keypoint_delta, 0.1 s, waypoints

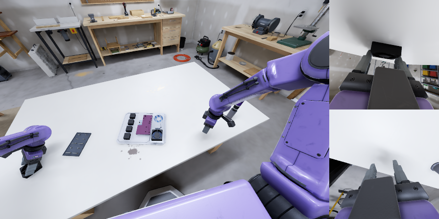R 252 563 347, 1 100 0, 57 -1 82, 49. L -706 624 146, -44 71 -55, 78 0 -62, 68. Base. Camera 652, 0 75 66, 100 0 0

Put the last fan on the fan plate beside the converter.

R499501500 L503467501498502505504501498 B500500499
